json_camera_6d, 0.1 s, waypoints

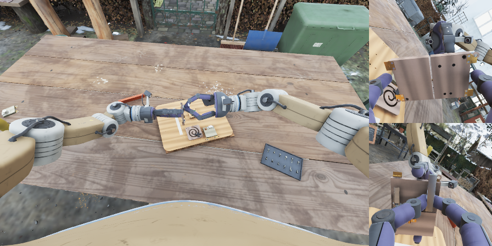R 12 -58 563, -100 7 1, -7 -100 5, 0, tips 0 -8 144, 0 4 145. L -17 -35 591, 100 1 0, 0 -5 -100, 108, tips 0 63 146, 0 -61 147. Base. Head 0 57. Camera 612, 0 -54 -84
{"right": {"position": [0.012, -0.058, 0.563], "rotation": [-0.010, -0.048, -0.999, -0.071, -0.996, 0.048], "gripper": 0.000, "thumb": [0.000, -0.008, 0.144], "index": [0.000, 0.004, 0.145]}, "left": {"position": [-0.017, -0.035, 0.591], "rotation": [0.012, -0.999, 0.053, -0.003, -0.053, -0.999], "gripper": 0.108, "thumb": [0.000, 0.063, 0.146], "index": [0.000, -0.061, 0.147]}, "base": [0.000, 0.000, 0.000], "head": [-0.001, 0.994]}

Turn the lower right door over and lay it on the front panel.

{"right": {"position": [0.012, -0.058, 0.563], "rotation": [-0.010, -0.048, -0.999, -0.063, -0.997, 0.048], "gripper": 0.000, "thumb": [0.000, 0.010, 0.134], "index": [0.000, -0.021, 0.129]}, "left": {"position": [-0.024, -0.034, 0.591], "rotation": [0.010, -0.998, 0.057, -0.002, -0.057, -0.998], "gripper": 0.115, "thumb": [0.000, 0.067, 0.146], "index": [0.000, -0.065, 0.147]}, "base": [0.000, 0.000, 0.000], "head": [-0.012, 0.993]}
